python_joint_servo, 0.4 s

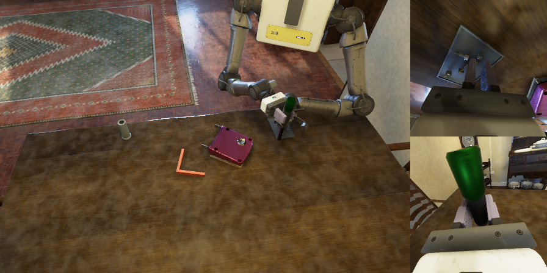R joints 30 2 -36 105 -150 37 -6, 561 98 329, 64 77 -1, 77 -64 0, 29. L joints 30 29 -66 114 40 -99 -53, 357 97 39, 0 0 -100, 84 -54 0, 14. Torso joints 615. Base. Camera 1345 86 1095, -59 -24 -77, -37 93 -1
right.servo_j([0.519, 0.032, -0.632, 1.832, -2.609, 0.649, -0.100])
right.gripper.move(0.029)
left.servo_j([0.532, 0.514, -1.144, 1.998, 0.700, -1.727, -0.932])
left.gripper.move(0.014)
torso.move(0.615)
base.move(0.000, 0.000, 0.000)

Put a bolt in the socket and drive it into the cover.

right.gripper.move(0.018)
left.servo_j([0.520, 0.504, -1.158, 1.984, 0.681, -1.712, -0.928])
